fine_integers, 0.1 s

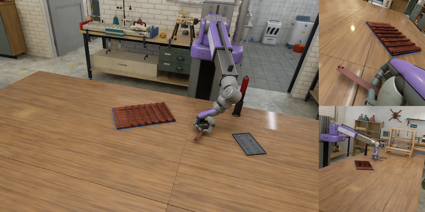R 746 49 12, 36 6 -93, -20 -97 -14, 0, tips 18 37 104, 19 58 103, 7 33 76, -8 29 68, -18 31 61. Base. Camera 1623 38 663, -83 -20 -52, -27 96 5
74605,4862,1204,-29697,3410,-5489,0,1758,3651,10443,1913,5816,10317,667,3297,7586,-839,2909,6817,-1751,3060,6079,0,0,0

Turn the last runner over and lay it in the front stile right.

74566,4876,2398,-29699,3414,-5499,40,1738,3932,10293,1977,5584,10196,661,3295,7572,-830,2918,6717,-1607,3070,6223,-9,23,1
